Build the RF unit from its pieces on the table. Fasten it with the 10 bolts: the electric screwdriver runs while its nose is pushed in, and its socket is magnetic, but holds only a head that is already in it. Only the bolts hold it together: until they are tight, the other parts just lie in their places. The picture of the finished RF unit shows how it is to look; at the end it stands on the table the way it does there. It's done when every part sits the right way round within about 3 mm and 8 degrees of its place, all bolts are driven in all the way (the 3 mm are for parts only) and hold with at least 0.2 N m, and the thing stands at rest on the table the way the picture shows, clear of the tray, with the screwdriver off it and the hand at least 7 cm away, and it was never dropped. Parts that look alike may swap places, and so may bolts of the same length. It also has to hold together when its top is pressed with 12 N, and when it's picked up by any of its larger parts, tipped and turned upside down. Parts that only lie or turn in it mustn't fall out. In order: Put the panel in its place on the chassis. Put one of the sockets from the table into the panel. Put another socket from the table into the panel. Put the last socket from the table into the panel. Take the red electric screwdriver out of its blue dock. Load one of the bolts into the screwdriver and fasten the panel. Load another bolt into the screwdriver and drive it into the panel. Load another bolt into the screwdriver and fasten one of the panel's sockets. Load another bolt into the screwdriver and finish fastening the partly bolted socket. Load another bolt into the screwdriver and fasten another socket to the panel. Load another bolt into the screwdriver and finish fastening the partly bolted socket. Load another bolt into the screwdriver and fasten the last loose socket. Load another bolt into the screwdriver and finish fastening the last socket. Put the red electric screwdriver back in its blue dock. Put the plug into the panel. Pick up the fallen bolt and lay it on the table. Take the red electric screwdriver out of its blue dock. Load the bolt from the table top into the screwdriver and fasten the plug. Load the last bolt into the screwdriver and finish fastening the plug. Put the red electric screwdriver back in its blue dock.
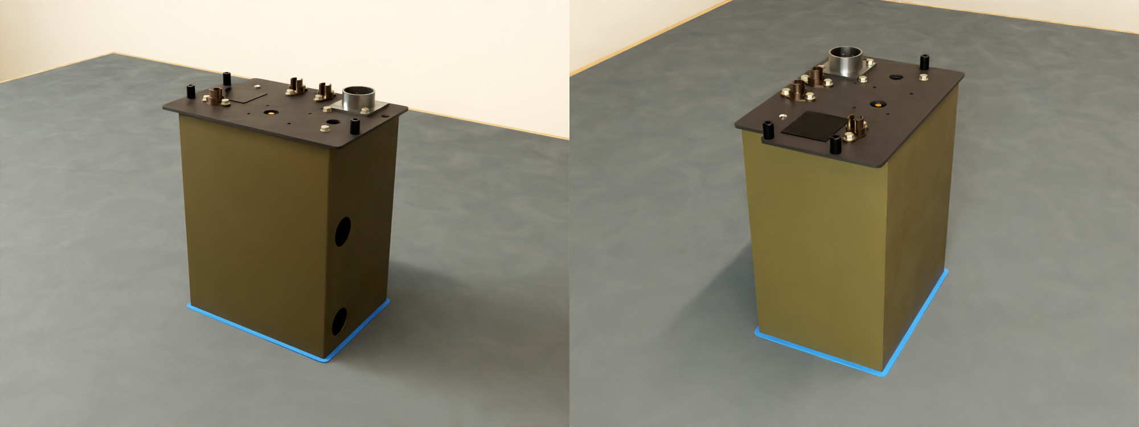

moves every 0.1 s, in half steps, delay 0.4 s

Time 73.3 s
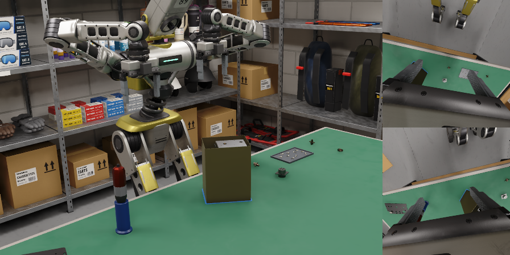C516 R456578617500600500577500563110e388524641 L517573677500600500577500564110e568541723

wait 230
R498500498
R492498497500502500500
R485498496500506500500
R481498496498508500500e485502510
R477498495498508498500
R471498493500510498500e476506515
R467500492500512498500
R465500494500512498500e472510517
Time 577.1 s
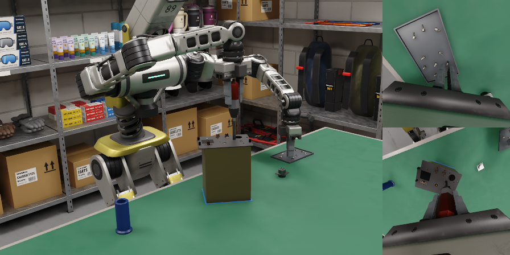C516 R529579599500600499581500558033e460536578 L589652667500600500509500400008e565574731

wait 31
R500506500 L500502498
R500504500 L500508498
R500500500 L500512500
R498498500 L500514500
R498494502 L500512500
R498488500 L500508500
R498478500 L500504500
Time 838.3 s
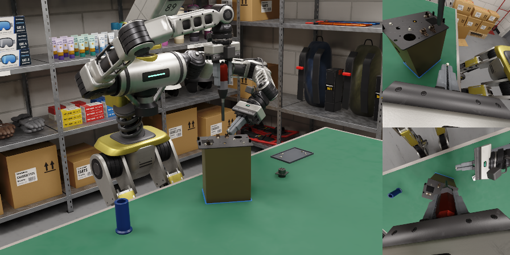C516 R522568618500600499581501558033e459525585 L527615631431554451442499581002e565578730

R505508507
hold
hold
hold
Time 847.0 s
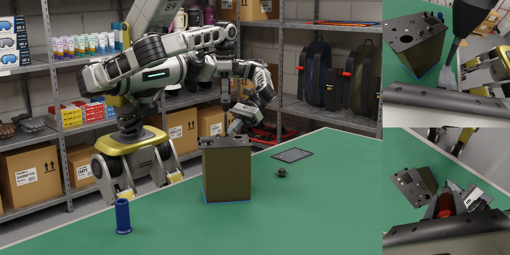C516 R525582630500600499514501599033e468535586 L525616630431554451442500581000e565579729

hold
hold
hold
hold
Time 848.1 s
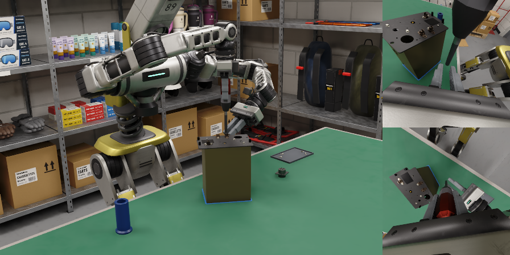C516 R525582630500600499514501599033e468535586 L526615630431554451442500581017e565579729

hold
L500500500
hold
hold
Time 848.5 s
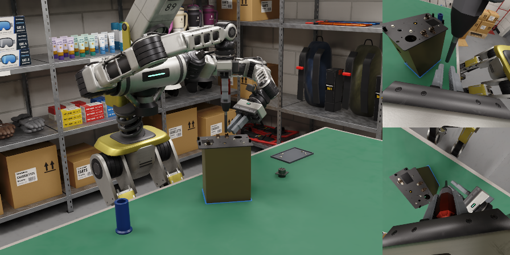C516 R525582630500600499514501599033e468535586 L529613632431554451442500581014e565577731

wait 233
R500496500 L502498502
R500494500 L507498505500500498500
R500490500500504500500 L515500510502500496503
R500484500500510500500 L528506519505500493500
R500480498500520500500 L544514529509500489500
R502480498500536500500 L557522540512500483500
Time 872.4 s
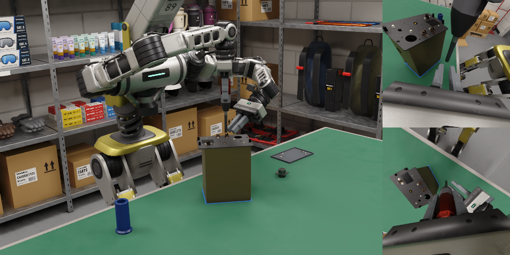C516 R525582630500600499514501599033e468535586 L529613633431554451442500581014e565577732

R504482498500550500500 L566528545514502478503
R504488498500564500500 L572534550517502476503
R504494498500568500500e493480507 L579538555519500474494
R504496498500562498500 L585540559519500472500
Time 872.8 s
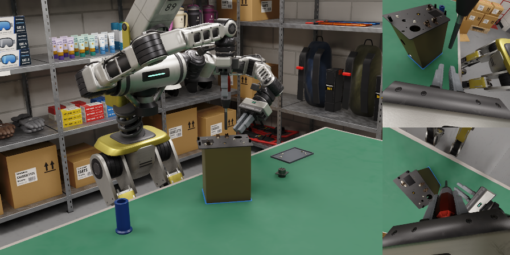C516 R525579629500600499525501597033e467534587 L537615638435560454442500581014e564575734

R502496498500548500500 L585542561519502472494
R502498500500534500500 L583542561519502472500
R502498500500520500500 L583540561519500472500
R500498500500508500500 L581540559519500474500
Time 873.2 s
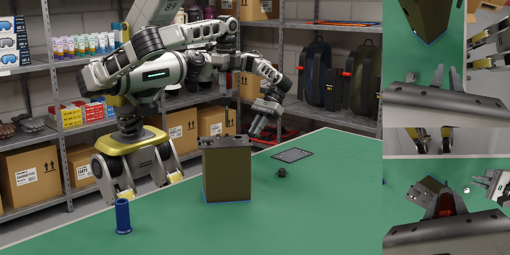C516 R526577629500600499562501579033e466530589 L551621647446575461442500582016e562571738

L581540559519502474500
L585538561519502472500
R500498500500500500500 L588534562519500472500
L587534558519500474500
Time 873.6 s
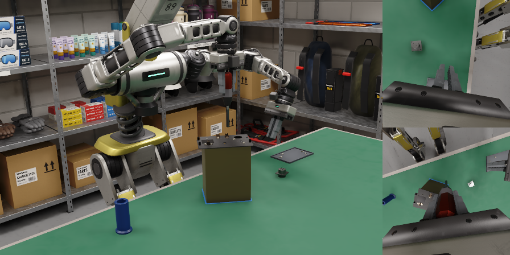C516 R526577628500600499581501559033e466528589 L569630661463589473443501582010e561569741

L580534551517502476500
L567534541516502478500
L552532532512500483500
L537530522509500487500
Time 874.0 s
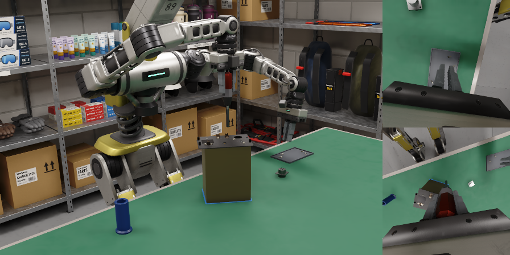C516 R526577628500600499581501558033e466528589 L587638674481597486444501583010e560569741

L522528514505500491500
L509522505
L502516502
L502510498
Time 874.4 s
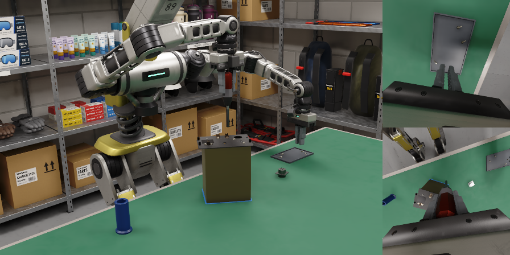C516 R526577628500600499581501558033e466528589 L603646684497600498444500583010e561571739

L502506498
L500502498
hold
hold
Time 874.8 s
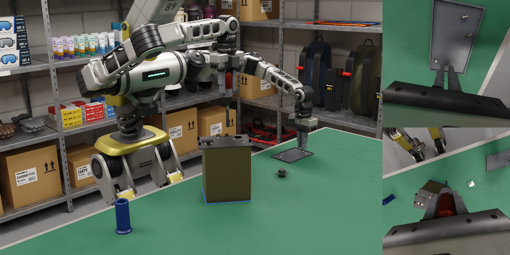C516 R526577628500600499581501558033e466528589 L605651685500600500444500583010e562573738

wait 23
L500504498
L500508498
L498512500
L500514500
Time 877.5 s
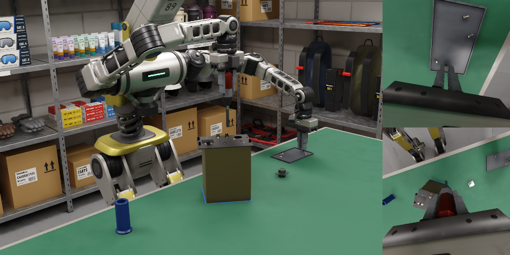C516 R526577628500600499581501558033e466528589 L605651685500600500444500583010e562573738

L500512500
L500508500
hold
hold
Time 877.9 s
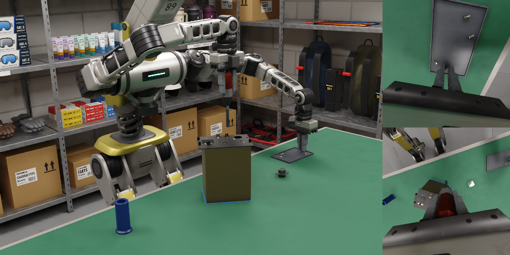C516 R526577628500600499581501558033e466528589 L605653685500600500445500583010e562574738

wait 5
L500500500500500500490
hold
hold
hold
hold
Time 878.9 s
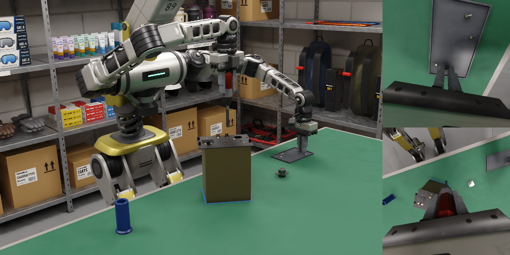C516 R526577628500600499581501558033e466528589 L605654684500600500445500583010e562575737

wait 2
L500494500
L498490498
L494488497
L487492493
L487500493
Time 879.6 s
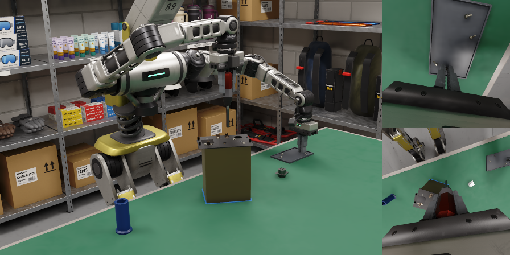C516 R526577628500600499581501558033e466528589 L605654684500600500445500583006e562575737

L492508497
L496512498
L500508498
hold
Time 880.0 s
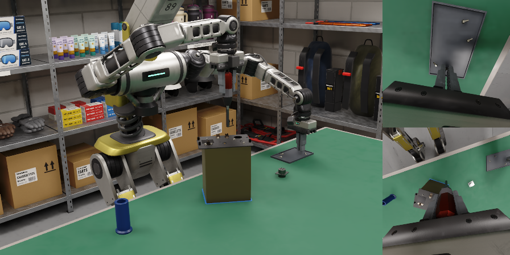C516 R526577628500600499581501558033e466528589 L604652683500600500444500583006e562574738

L500500500
L500500500
hold
hold
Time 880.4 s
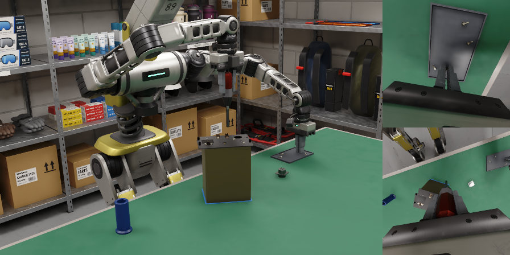C516 R526577628500600499581501558033e466528589 L603654683500600500445500583006e562574737

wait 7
L500500500500500500509
hold
L500500500500500500514
L500500500500500500505
hold
hold
hold
hold
hold
L500498500
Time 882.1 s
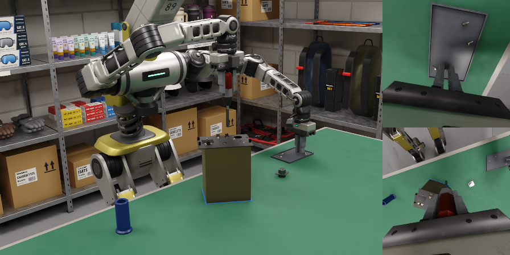C516 R526577628500600499581501558033e466528589 L603654683500600500445500583011e562575737

L500496502500502500503
L500490502
L502488502500504500496
L504488502500506500500
L506490503500508500500
L508492503500510500500
L508496503500510500500
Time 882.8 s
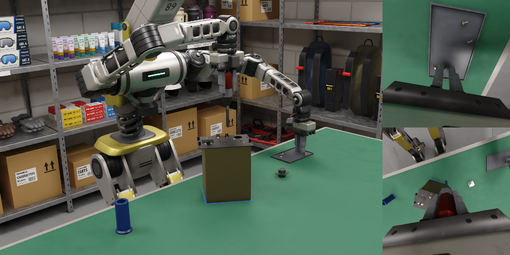C516 R526577628500600499581501558033e466528589 L603653683500600500445500584014e562574738

L506498503500508500500
hold
L500500502500502500500
L500500500
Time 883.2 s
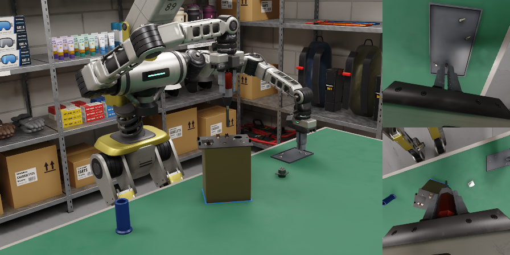C516 R526577628500600499581501558033e466528589 L604651684500600500449500586008e562574738

hold
hold
hold
hold
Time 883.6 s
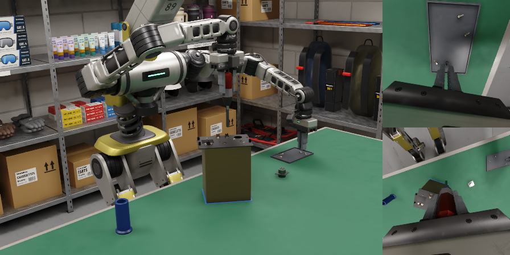C516 R526577628500600499581501558033e466528589 L605651684500600500454500589008e562574738

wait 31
L500502500
L500506500500498500500
L500510500
L500514502500498500500
L500516502
L502512500
L502506500
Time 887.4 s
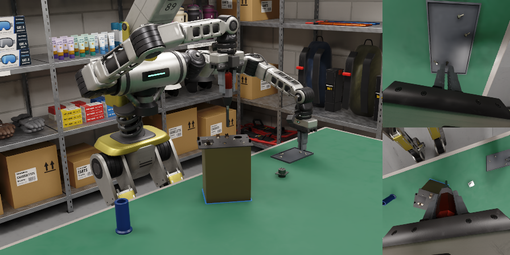C516 R526577628500600499581501558033e466528589 L605651684500600500454500589008e562574738

hold
hold
hold
hold
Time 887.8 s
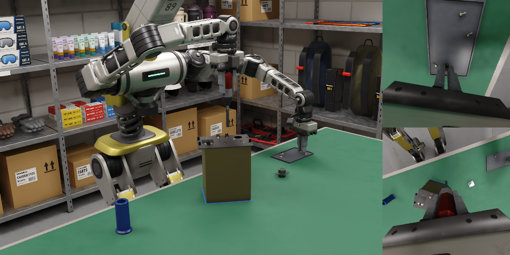C516 R526577628500600499581501558033e466528589 L605654684500600500453500588008e562575737

hold
hold
hold
L500500500500500500492
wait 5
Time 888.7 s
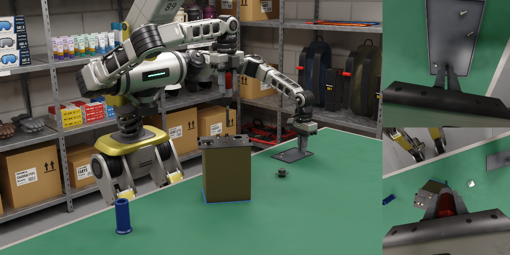C516 R526577628500600499581501558033e466528589 L605655684500600500453500588002e562575737

hold
L500496498
L500492498
L502486498
L502484500
L500486500
L500488500
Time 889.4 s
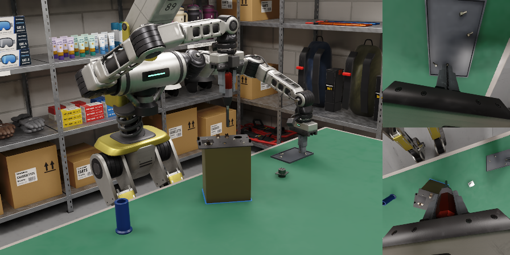C516 R526577628500600499581501558033e466528589 L606655684500600500453500588002e562575737

hold
hold
hold
hold
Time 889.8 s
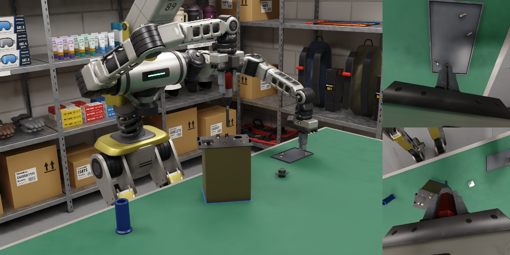C516 R526577628500600499581501558033e466528589 L606651684500600500453500588002e562574737

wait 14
L496494500
L492486497498498502500
R498498500 L483476490495498507500
L471472479491498511500
L454468467488498517500
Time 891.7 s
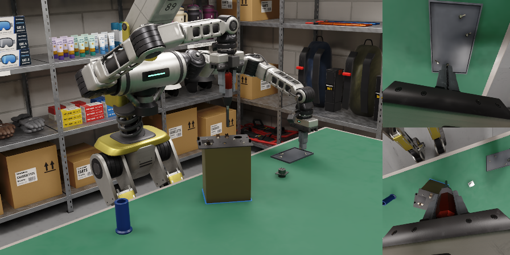C516 R526577628500600499581501558033e466528589 L606651684500600500453500588002e562574737

L441464456483498526500
L428464450480498533500
L419468445478496535500
L413470442476496537500
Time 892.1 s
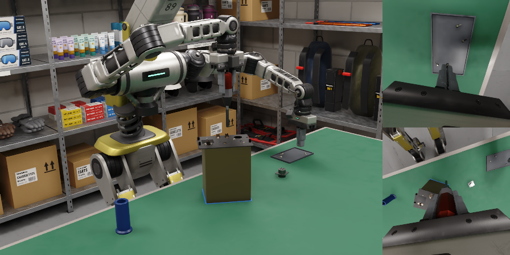C516 R526577628500600499581501558033e466528589 L602646682495600496452501587002e562572739

L411470442474496537500
L413466444474496537500
L413464445476496537500
L413464444476498537500
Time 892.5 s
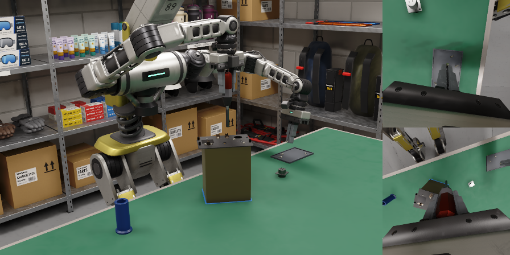C516 R526577628500600499581501558033e466528589 L587639671475595482449503586002e561571739

L411464442476498539500e505504491
L413464442476498539500
L415462443476498537500
L415462445478498537500
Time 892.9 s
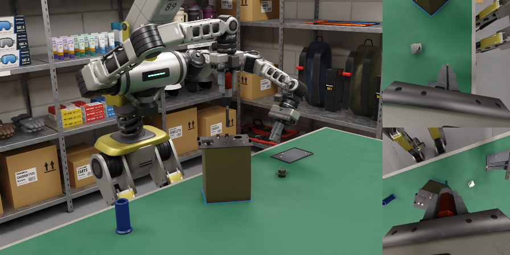C516 R526577628500600499581501558033e466528589 L568632659451580465446504584002e561572740

L417462447478498537500
L426468450480498533500
L436474455483498528500
L446480464488498521500
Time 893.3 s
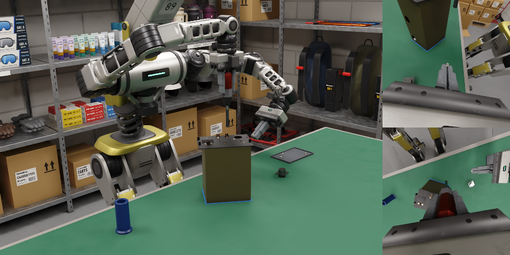C516 R526577628500600499581501558033e466528589 L552625648434559454444503583002e562574738

L454488471491498513500
L467494480495500507500e504510485
L478500486
L489502491
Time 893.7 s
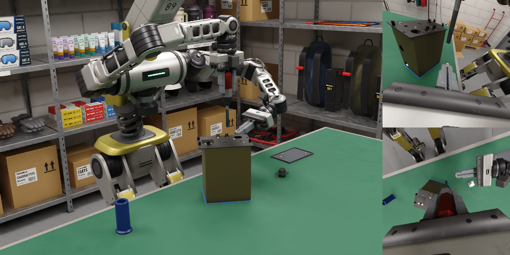C516 R526577628500600499581501558033e466528589 L533617636422531445442501582002e563580734

L493502495
hold
L500500498
hold
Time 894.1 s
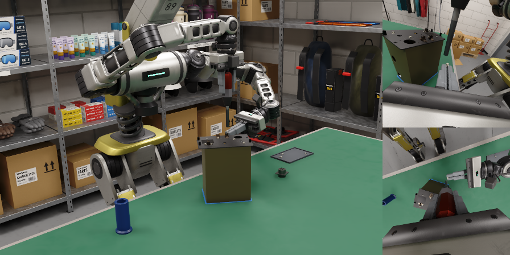C516 R526577628500600499581501558033e466528589 L526616631421523443442500581002e564583731

hold
hold
hold
hold
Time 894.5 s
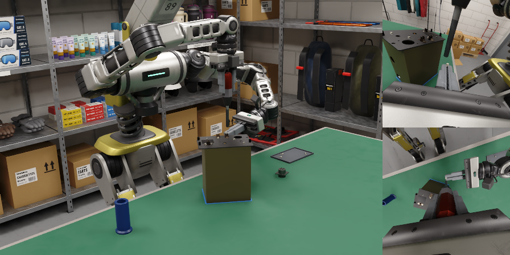C516 R526577628500600499581501558033e466528589 L525616630421523444442500581002e564583730

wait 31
R498502502
R496508504
R495514507
R495516507
R497514506
R500508504
R502504500
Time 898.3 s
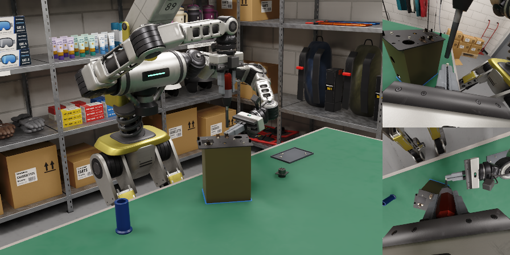C516 R526578629500600499581501558033e466529589 L525616630421523444442500581002e564583730

R500502498
R500500500
R498500502
R498500504
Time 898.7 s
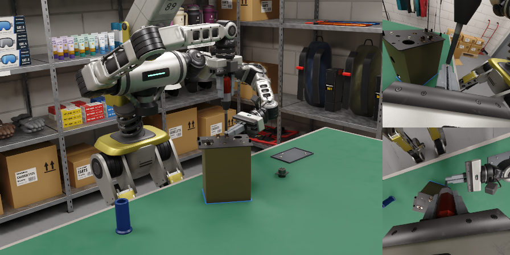C516 R525581630500600499581501558033e466530589 L525616630421523444442500581002e564583730

R498500502 L500498500
hold
R498500498
hold
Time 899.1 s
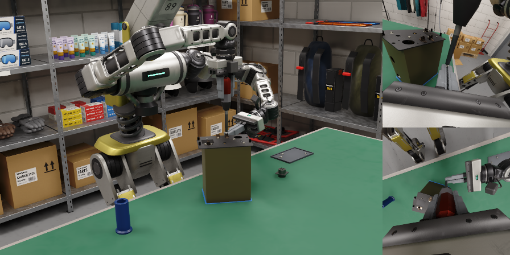C516 R525582630500600499581501558033e466530588 L525616630421524444442500581002e564583730

R498500496
R500500498
R502502498
R504502500
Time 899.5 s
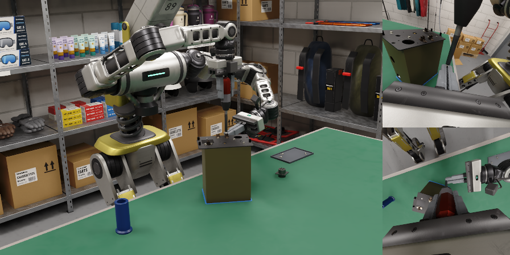C516 R525582630500600499581500558033e466530588 L525616630421524444442500581002e564583730

R502502502
R500502502 L500498502498500502500
hold
R498502500
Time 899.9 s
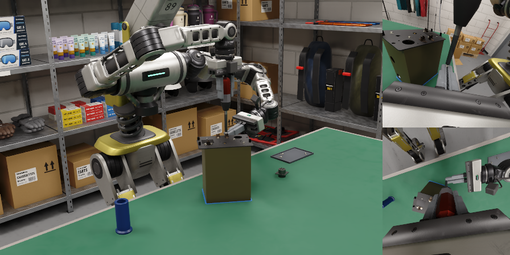C516 R525582630500600500581500558033e466530588 L525616630421524444442500581002e564583730

hold
hold
hold
hold
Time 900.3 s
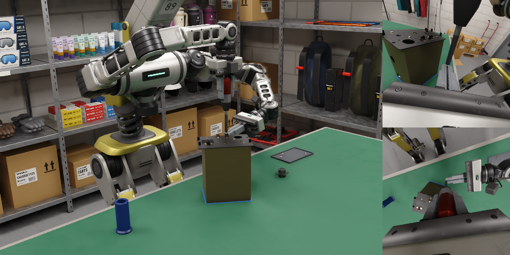C516 R525582630500600500581500558033e466530588 L525616630421523443442500581002e564583730

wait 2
R500502500500494500500
R500500500500470500500
R502500500500448500500
R502500500500440500500
R500500500500438500500e502508498
R500500500500438500500 L498498500
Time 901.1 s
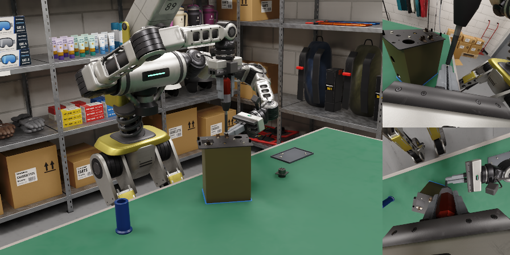C516 R525582630500600500580500560033e466530588 L525616630421523443442500581002e564583730

R498500500500438498500
R500500500500438498500
R500500498500438500500
R500500500500440500500
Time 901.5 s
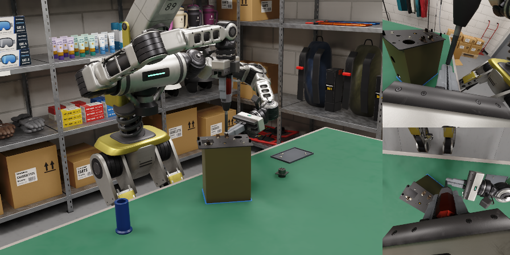C516 R525582630500600500549500587033e467533587 L525616630421523443442500581001e564583730

R500502500500448498500
R500500500500470500500
R500498500500490500500
L500500500
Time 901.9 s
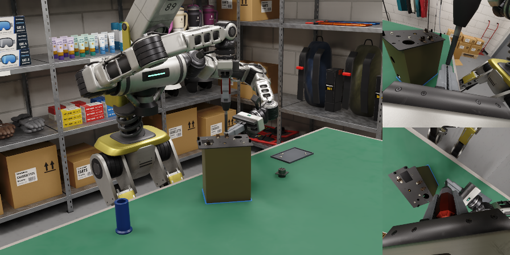C516 R525582630500600500511500599033e468536587 L525616630421523443442500581002e564583730

hold
hold
hold
hold
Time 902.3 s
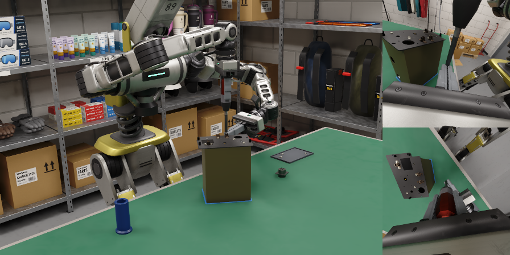C516 R525582630500600500480500598033e469537586 L525616630421523443442500581001e564583730

hold
hold
hold
hold
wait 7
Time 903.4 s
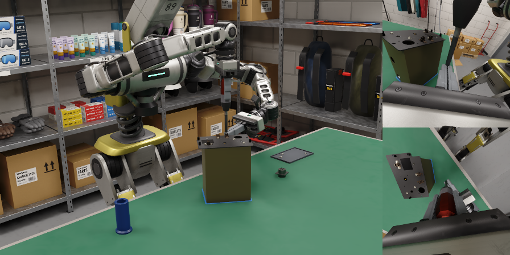C516 R525582630500600500480500598033e468537586 L525616630421523443442500581001e564583730

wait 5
L500502500502500500515
L500502500502500500512
L500500500
hold
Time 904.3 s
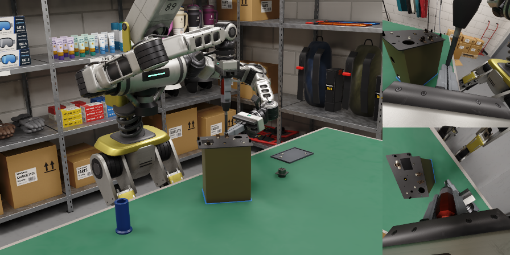C516 R525582630500600500480500598033e468537586 L525616630421523443442500581001e564583730

hold
hold
hold
L502500500
R500494500 L504498502
